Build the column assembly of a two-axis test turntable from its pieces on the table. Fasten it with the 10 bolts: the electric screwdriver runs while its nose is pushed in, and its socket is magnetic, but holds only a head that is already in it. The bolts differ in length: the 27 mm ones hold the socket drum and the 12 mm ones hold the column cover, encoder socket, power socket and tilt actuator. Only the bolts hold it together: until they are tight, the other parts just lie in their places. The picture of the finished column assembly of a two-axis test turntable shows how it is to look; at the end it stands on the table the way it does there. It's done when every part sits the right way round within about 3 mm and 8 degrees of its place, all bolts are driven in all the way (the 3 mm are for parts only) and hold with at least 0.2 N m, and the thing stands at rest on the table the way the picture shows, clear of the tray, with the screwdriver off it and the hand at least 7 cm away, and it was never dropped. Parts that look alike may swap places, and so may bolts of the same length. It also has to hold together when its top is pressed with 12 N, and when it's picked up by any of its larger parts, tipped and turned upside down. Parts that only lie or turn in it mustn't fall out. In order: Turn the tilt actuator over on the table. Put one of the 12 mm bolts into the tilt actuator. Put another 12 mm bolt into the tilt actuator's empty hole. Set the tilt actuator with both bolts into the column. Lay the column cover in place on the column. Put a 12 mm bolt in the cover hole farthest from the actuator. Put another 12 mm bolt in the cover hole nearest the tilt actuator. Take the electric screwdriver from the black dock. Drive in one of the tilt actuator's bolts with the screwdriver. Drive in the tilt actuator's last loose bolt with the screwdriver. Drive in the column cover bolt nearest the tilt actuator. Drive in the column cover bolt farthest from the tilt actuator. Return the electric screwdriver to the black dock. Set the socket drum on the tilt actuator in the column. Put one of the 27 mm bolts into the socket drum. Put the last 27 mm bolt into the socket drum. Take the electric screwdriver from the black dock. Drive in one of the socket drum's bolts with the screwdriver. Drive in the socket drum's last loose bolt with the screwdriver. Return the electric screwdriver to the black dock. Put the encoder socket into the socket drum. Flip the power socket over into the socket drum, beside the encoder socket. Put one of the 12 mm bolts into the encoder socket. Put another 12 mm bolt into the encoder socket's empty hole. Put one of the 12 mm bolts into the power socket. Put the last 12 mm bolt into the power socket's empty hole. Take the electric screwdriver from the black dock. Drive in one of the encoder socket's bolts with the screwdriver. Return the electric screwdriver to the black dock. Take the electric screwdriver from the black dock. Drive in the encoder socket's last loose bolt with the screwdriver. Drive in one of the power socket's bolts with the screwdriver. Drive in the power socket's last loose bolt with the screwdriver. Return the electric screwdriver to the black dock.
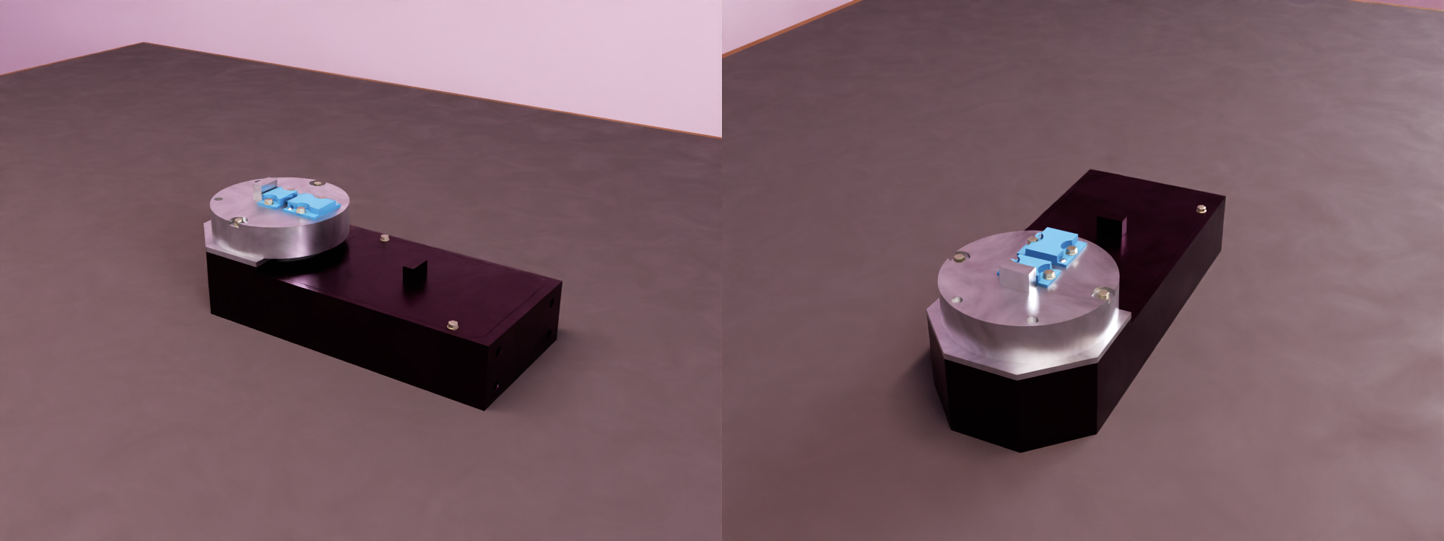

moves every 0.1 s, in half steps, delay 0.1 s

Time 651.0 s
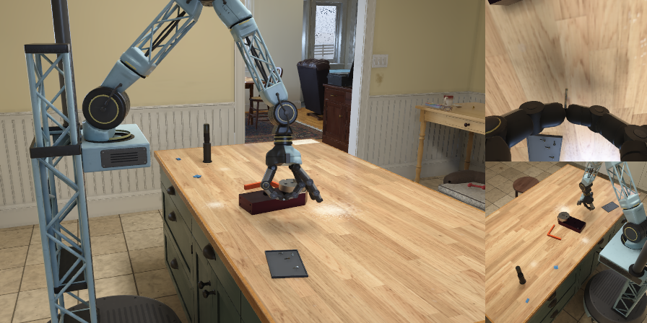C515 R536626601502598478599500512000t500487658i530608669m500510660r470608669e474460626

R513482593489524502500
R513480593490524499500
R511482594488524500500
R511484590487522501500e492518578
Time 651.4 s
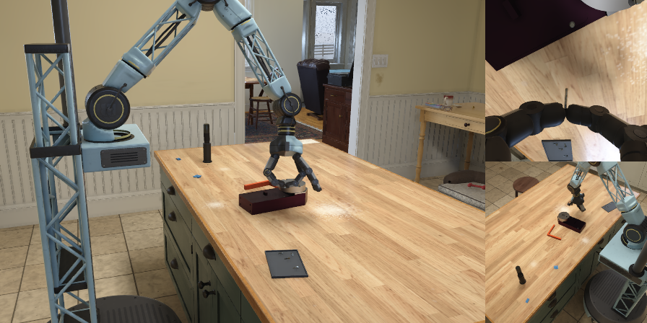C515 R538622620497596471600501493000t500487658i530608669m500510660r470608669e472462645

R508486582483518503500
R507488569477516505500
R507492561473512505500
R509494556466508507500
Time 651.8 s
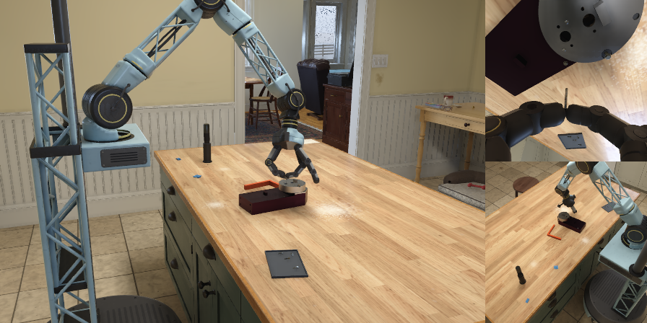C515 R540619636491591459598501480000t500487658i530608669m500510660r470608669e471467661

R508494547463504509500
R507496542463502509500
R506496541463504509500
R508494540462504511500
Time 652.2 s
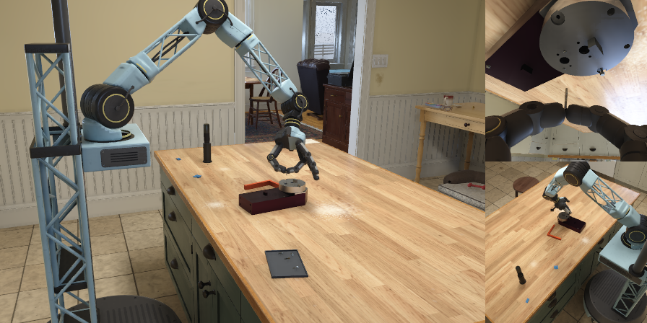C515 R541617646484577439597500476000t500487658i530608669m500510660r470608669e471480680

R508496540462504511500
R506498541462504511500
R504498540461504513500
R504500540462504511500
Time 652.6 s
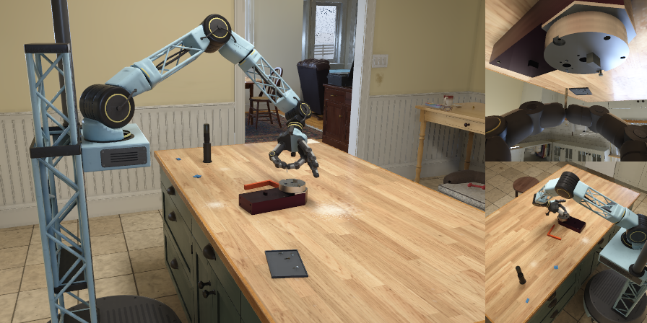C515 R542616655477557421596500472000t500487658i530608669m500510660r470608669e473497694

R504502537463504513500
R504504530468504513500
R503508524473504510500
R502508515481502507500
